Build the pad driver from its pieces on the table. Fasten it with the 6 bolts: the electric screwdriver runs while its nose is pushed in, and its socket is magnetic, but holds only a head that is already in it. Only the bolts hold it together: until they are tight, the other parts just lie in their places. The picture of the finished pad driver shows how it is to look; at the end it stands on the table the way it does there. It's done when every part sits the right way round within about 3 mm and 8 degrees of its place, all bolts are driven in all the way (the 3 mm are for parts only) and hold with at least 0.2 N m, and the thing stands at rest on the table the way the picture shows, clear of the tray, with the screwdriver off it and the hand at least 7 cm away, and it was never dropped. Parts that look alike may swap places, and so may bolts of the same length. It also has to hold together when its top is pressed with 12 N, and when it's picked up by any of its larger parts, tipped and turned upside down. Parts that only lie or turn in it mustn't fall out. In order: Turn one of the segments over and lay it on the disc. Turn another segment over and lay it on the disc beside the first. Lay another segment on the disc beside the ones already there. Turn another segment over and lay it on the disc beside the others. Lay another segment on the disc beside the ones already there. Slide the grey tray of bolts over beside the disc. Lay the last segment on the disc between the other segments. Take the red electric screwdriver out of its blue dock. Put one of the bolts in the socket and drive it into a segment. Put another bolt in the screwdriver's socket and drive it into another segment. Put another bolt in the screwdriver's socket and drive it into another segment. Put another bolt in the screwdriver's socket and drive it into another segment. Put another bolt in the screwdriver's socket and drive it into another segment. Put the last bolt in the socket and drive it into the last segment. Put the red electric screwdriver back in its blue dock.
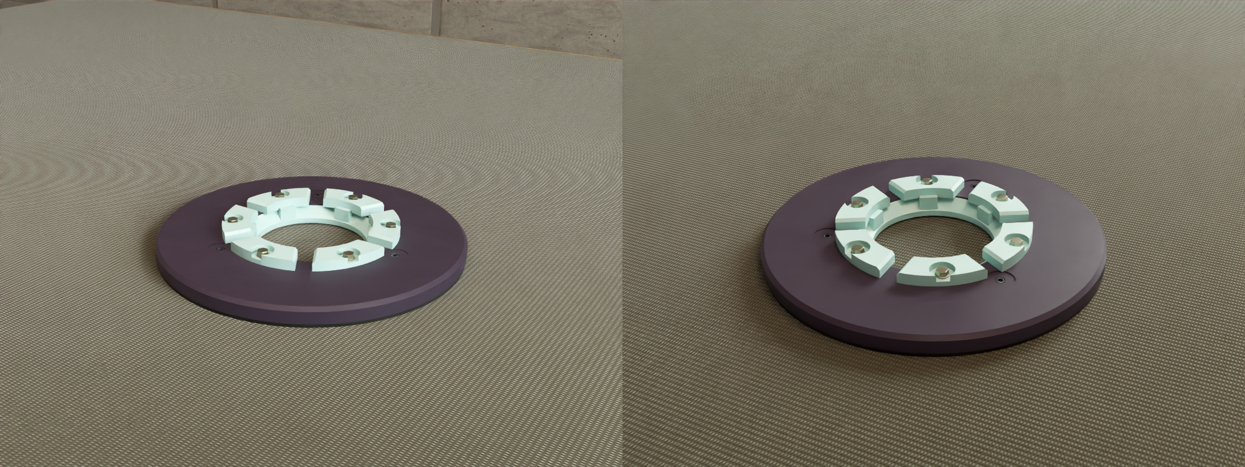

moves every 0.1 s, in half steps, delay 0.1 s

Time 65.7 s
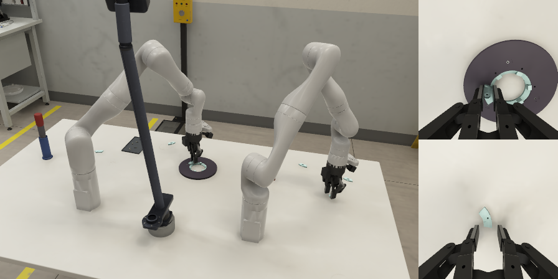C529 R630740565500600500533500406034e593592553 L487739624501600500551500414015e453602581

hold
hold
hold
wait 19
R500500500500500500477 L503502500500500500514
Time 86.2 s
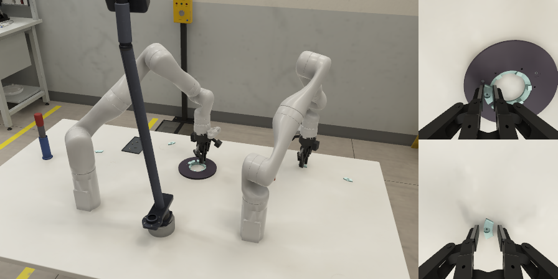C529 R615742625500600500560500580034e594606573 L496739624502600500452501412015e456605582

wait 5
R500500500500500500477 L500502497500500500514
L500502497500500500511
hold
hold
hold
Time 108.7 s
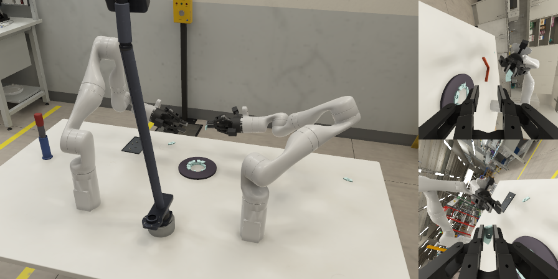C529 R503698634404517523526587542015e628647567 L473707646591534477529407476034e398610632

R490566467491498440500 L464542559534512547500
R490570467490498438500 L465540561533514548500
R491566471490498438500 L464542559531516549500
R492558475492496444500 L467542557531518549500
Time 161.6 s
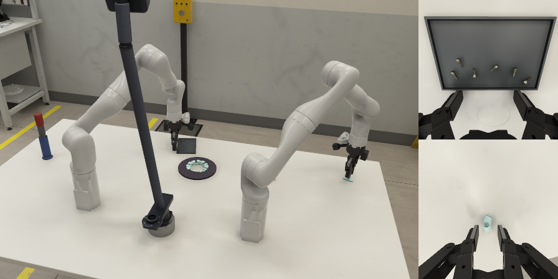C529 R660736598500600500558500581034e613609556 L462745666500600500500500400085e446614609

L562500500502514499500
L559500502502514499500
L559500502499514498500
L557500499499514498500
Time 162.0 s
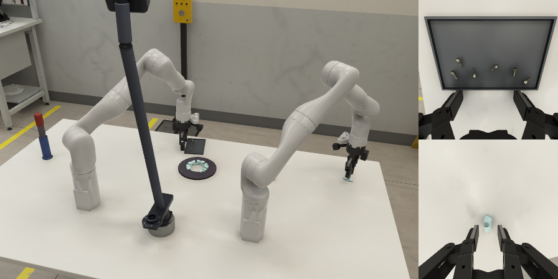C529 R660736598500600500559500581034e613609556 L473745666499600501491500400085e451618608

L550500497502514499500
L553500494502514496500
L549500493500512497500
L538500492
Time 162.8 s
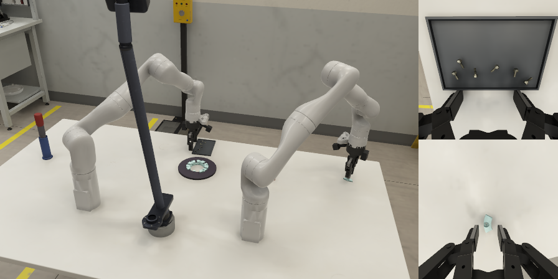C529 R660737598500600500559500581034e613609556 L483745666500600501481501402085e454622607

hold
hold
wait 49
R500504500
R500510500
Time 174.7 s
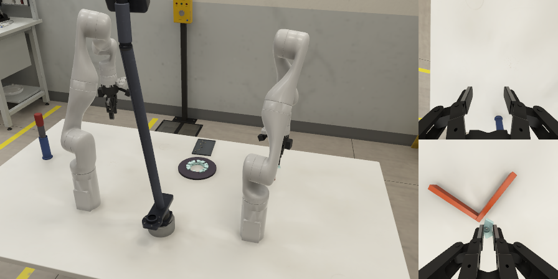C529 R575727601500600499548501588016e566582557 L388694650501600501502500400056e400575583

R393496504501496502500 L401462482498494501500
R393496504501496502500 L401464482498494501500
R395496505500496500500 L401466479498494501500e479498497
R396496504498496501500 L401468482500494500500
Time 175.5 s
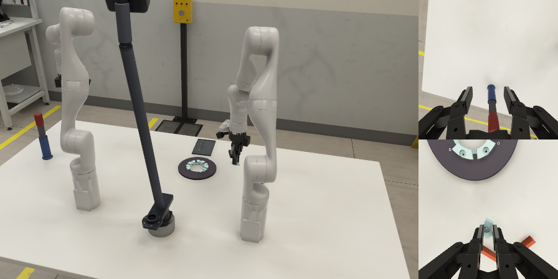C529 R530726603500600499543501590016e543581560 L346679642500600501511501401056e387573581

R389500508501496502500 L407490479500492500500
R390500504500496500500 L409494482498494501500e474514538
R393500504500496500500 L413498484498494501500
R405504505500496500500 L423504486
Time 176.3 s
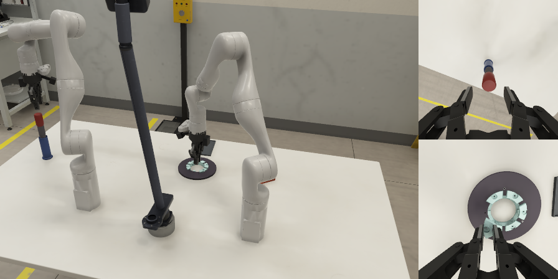C529 R489728605499600499538502592016e519587565 L312677635500600500519500402056e375578593

R491532502500498500500
R498526501
R500518500500498500500 L502500499500498500500
R500508500
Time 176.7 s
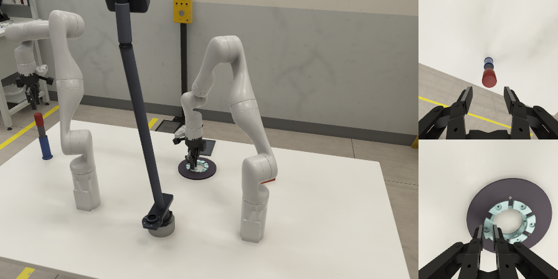C529 R486735605499600498537502593016e515592570 L310677635500600500519500402056e374579593

L500500500
hold
hold
hold
R500500500
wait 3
R500504500
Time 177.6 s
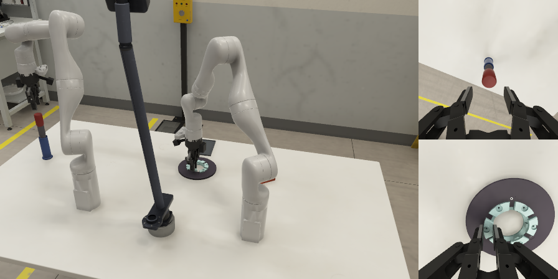C529 R486736605499600499536501593016e515592570 L310677635500600500520500402056e374579593

R499508498503498500500
R499510498504496499500
R500508500
hold
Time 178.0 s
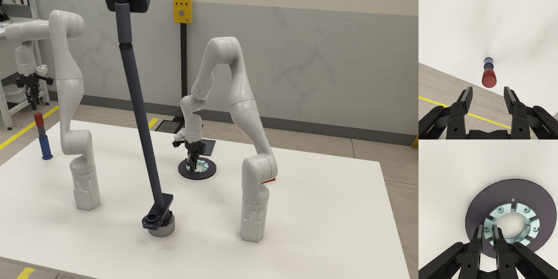C529 R486738605500600501534499594016e513593570 L310677635500600500520500402056e374579593

R500504500
R500502500
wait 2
R504502499
hold
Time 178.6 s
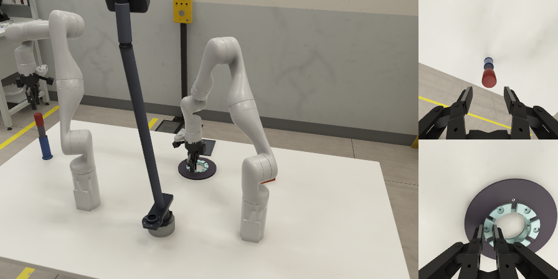C529 R486738605500600501534499594016e513593570 L310677635500600500520500402056e374579593

R504502499
R503502500
R504500499
R503500500
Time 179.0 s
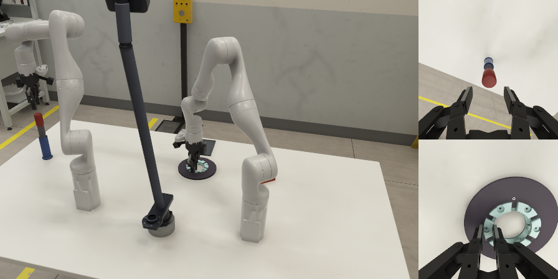C529 R487739605500600501534500594016e514593570 L310677635500600500520500402056e374579593

hold
R498500504
hold
R498500504
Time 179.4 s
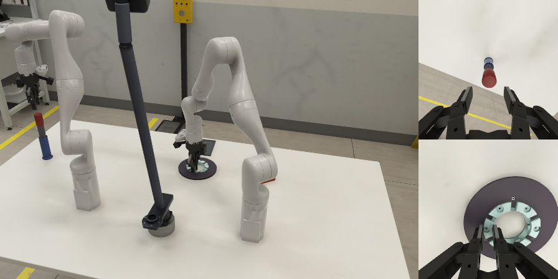C529 R487739605500600500535500594016e514593570 L310677635500600500520500402056e374579593

hold
hold
hold
hold
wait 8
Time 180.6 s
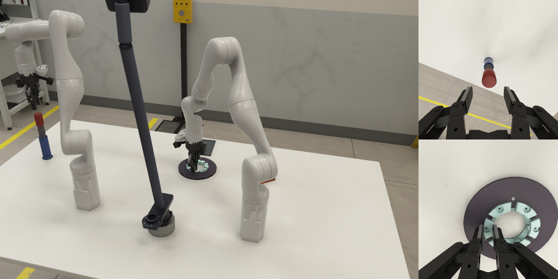C529 R487739605500600501535500594016e514593571 L310677635500600500520500402056e374579593

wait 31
R500500500500500500515
R500500500500500500510
hold
hold
R500492500
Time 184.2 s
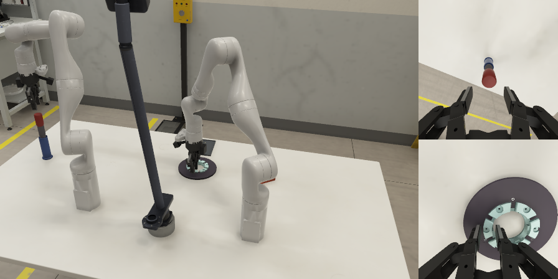C529 R487739606500600501535500594026e514593571 L310677635500600500520500402056e374579593

R502474499
R502452506
R504436515
R511436535
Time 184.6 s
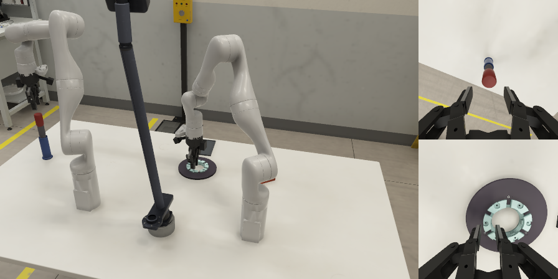C529 R487732606500600501535499594026e516590568 L310677635500600500520500402056e374579593

R522448560
R533466579
R535480594
R536488601497502500483
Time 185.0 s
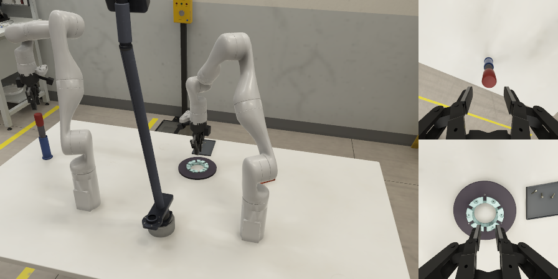C529 R492721620500600501535499594026e522588567 L310677635500600500520500402056e374579593

R537488605
R534486605
R533486603
R531488599
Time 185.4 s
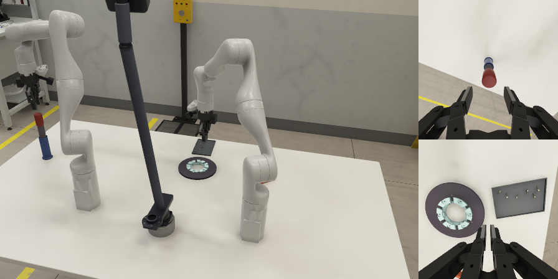C529 R500718644500600500535501594008e527598582 L310677635500600500520500402056e374579593

R531492592
R525504573
R516520544
R507528520
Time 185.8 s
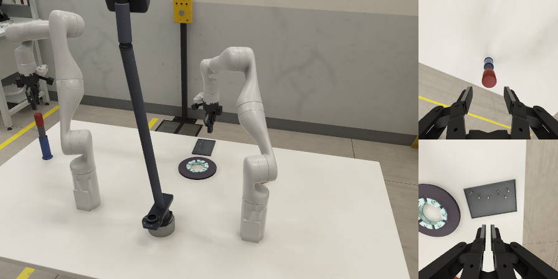C529 R505717659500600499535501594008e529606590 L310677635500600500520500402056e374579593

R502522506
R498512501
hold
R499502498
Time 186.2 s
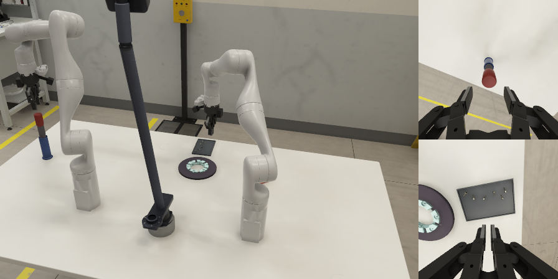C529 R505721661500600500535500594008e529610592 L310677635500600500520500402056e374579593

hold
hold
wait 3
L500504500
L503514500
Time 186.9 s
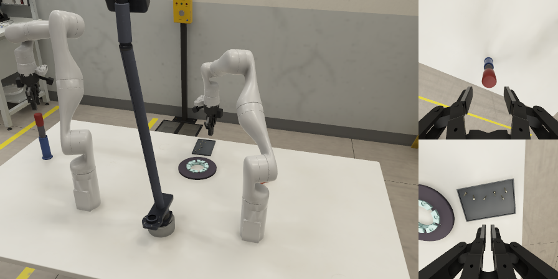C529 R505722660500600500535500594008e529609592 L310677635500600500520500402056e374579593

L504528499
L503542497
L503552497
L500556497501500502500e500510518
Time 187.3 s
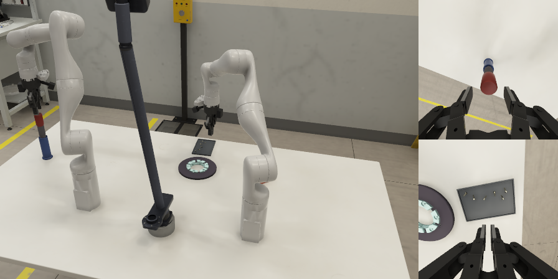C529 R505722661500600500535500594008e529609592 L311686634500600500520500402056e373580596

L502552499
L500544500
L501534502
L499522498
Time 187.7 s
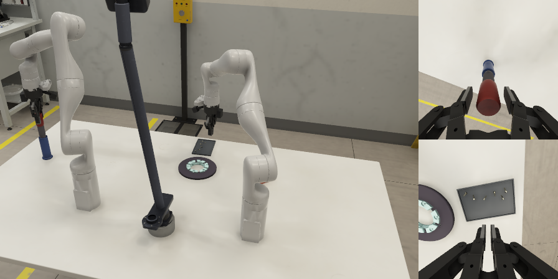C529 R505722661500600500535500594008e529609592 L311696635500600501519501402056e372582599

L500514497
hold
hold
hold
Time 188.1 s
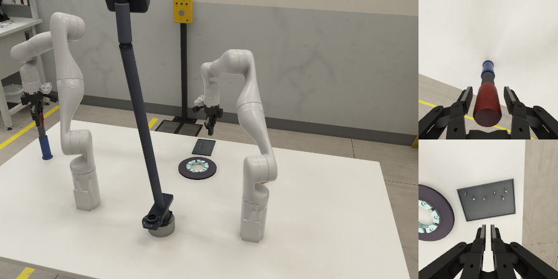C529 R505722661500600500535500594008e529609592 L311697634500600501519501402056e372582600

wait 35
R500500500500502500500 L500500500500500500460
R496502501500512500500 L500500500500500500460
R491502502500522500500 L500496500500500500460
R487504503500536500500 L500486500500500500490
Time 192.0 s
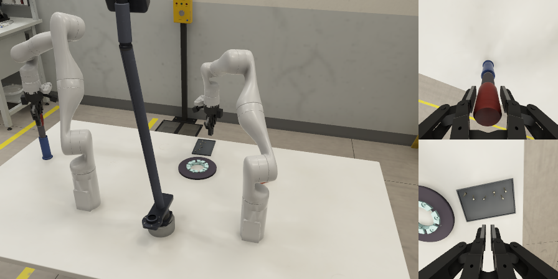C529 R505722661500600500539500592008e529610592 L311697634500600501519501402034e372582600

R488504505500546500500 L500466500500500500490
R485506504500550500500 L498440501500500500490
R485506504500552500500 L498426501
R488506505500552500500 L500422503e512488480
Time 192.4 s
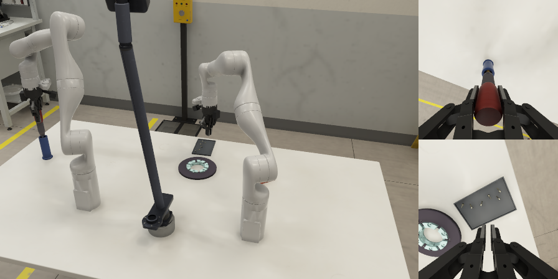C529 R502722662499600500565500576008e524611593 L311691634500600501519501402034e373580597

R488506505500552500500 L501422502
R485506504500552500500 L500422503
R487506503500552500500 L503424500500502500500
R490506503502550499500 L524434498500506500500
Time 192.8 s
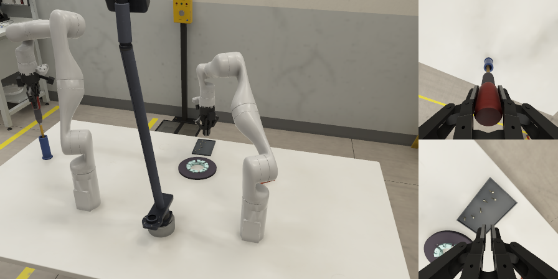C529 R499724662499600500591501541008e519613593 L311672635500600501519501402034e375577591

R493506504502550499500 L553444497500512500500
R488508502500552500500 L582460498500518500500
R491508502500552500500 L601472496500524500500
R491506502500552500500 L610482496499526498500
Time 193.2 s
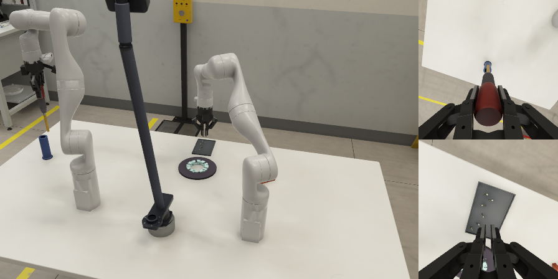C529 R498725663500600500600500508008e515614593 L321662634500600501511501401034e379574582

R491504502500550500500 L611486498499524498500
R494506502500552500500 L612492499499524498500
R494508502500552500500e475508495 L612496499500526500500
R493508501500550500500 L612496499499526498500
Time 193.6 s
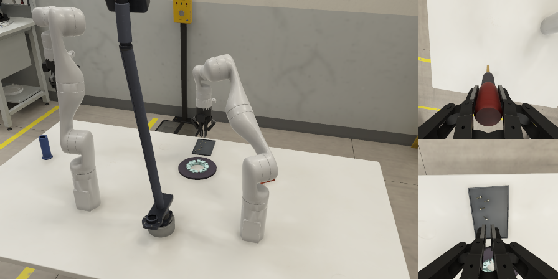C529 R496727663499600500594501465008e510617592 L347660634500600501491501400034e384569563

R496508501502552499500 L612496502499524498500
R496508501502552499500 L611500501500524500500
R493508501500552500500 L609502499500526500500
R497508503500552500500 L608500498502526499500
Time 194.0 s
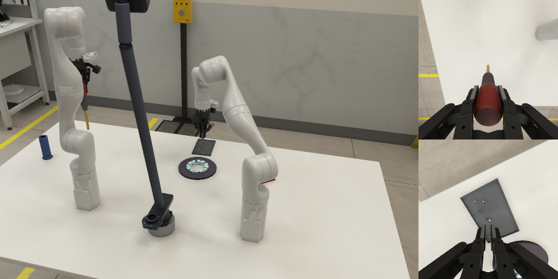C529 R495728663500600501577501436008e507618591 L368660634500600501475501403034e384569558

R497508503500552500500 L608498498500524497500
R496508501500552500500 L608498495499524498500
R496510501500552500500 L608498495499524498500
R496510501500550500500 L610500491500526500500
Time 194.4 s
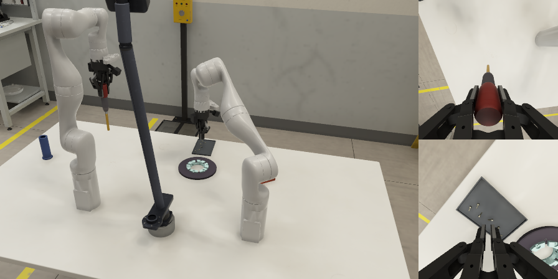C529 R495730664500600501547501412008e504620591 L391660633500600501457501410034e384569555

R498510501500550500500 L609500489500526500500
R498508501500552500500 L606498489502524499500
R496508501500552500500 L603496489500524497500
R497510500500552500500 L606496486499526498500
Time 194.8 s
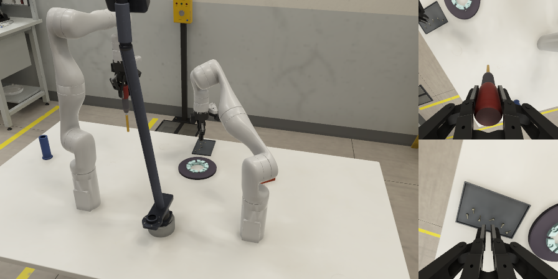C529 R494732664500600501510501400008e501622591 L414660631500600501441501419034e387569558

R500510500500552500500 L609496486500526500500e539504522
R500508500500552500500 L609498486500524500500
R497508500500552500500 L602498487500522500500
R498510501500552500500 L587500489500520500500
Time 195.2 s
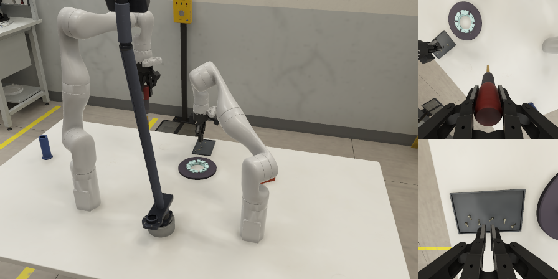C529 R493734664500600500471500404008e498624591 L437660628500600501427501431034e395570563

R501512502500552500500 L569500492502516499500
R501510502500552500500 L546500495500510497500
R500508500500548500500 L527498498500506497500
R499508498500542500500 L511498501
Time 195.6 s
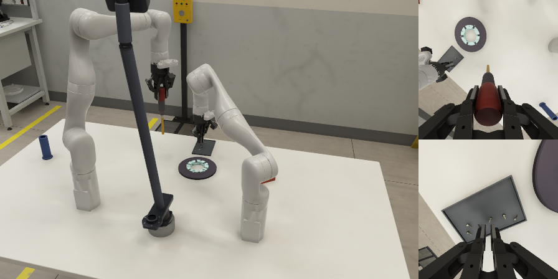C529 R493736664500600500437500422008e495627591 L452660626500600501420501440034e401572567

R500506500500534500500
R499504498500524500500
R500502500500514500500
hold
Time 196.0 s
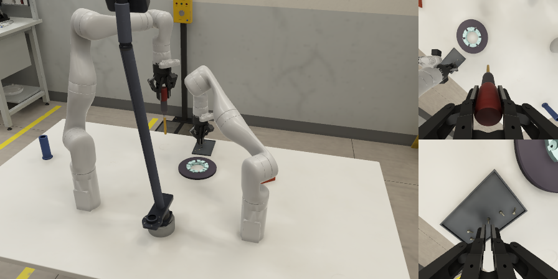C529 R493737664500600500419500441008e493629591 L453660626501600501419501441034e402572567

hold
hold
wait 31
R500506500
R498512501
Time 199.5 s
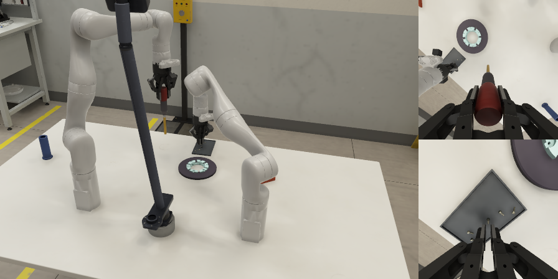C529 R493737664500600500418500443008e493629591 L453660626501600501419501441034e402572567

R500518500
R498516501
R501512502
R500510500
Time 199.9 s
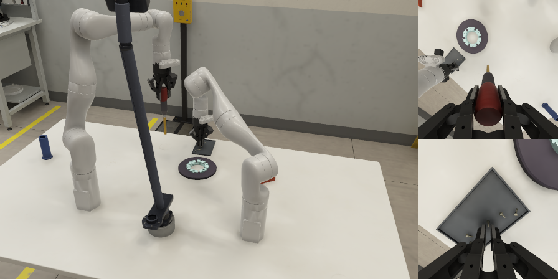C529 R493740664500600500418500443008e493630592 L453660626501600501419501441034e402572567

R500506500
hold
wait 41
R500504500500500500503
R500504500500500500495
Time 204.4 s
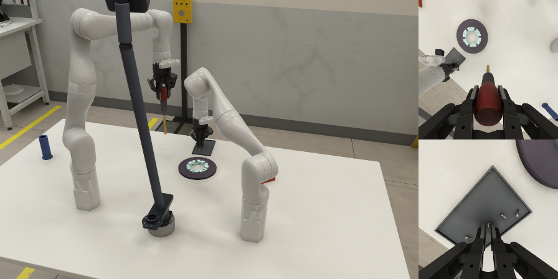C529 R493741664500600500418500443008e493631592 L453660626501600501419501441034e402572567

hold
R499504498500500500495
hold
R502500499498496501500
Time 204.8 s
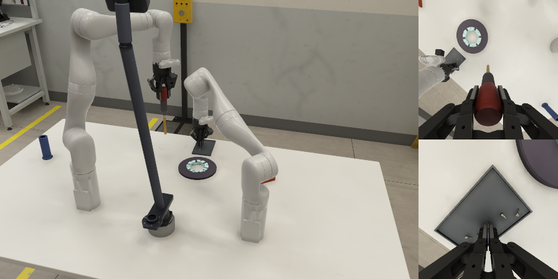C529 R493741664500600500418500443002e493631592 L453660626501600501419501441034e402572567

R500492497500486506497
R502482499499474508500
R500470500502464512500
R502466499502458514500
